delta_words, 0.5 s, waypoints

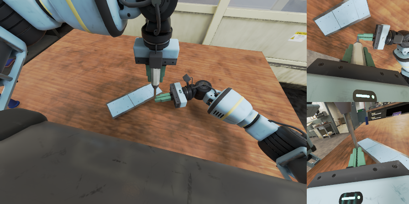R 17 396 261, -98 11 -16, -16 0 99, 2. L 7 258 259, -1 100 0, 100 1 -5, 30. Base. Camera 1245, 0 85 53, 100 0 0

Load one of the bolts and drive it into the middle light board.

R left 1 tipnear 1 tipleft 5 close 1 L down 3 near 1 tipaway 0 close 15 B500500500
